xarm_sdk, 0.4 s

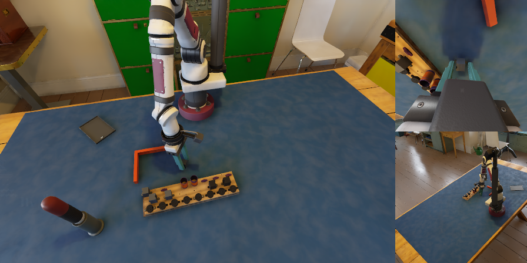R 300 -100 24, 6 11 -99, -87 50 0, 33. Camera 654 -95 614, -63 9 -77, 18 98 -3
arm.set_servo_cartesian([299.9, -99.6, 24.3, 180.0, 7.5, -120.0])
arm.set_gripper_position(356)

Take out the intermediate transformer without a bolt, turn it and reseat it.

arm.set_servo_cartesian([300.4, -99.3, 17.9, 180.1, 7.5, -120.0])
arm.set_gripper_position(5)
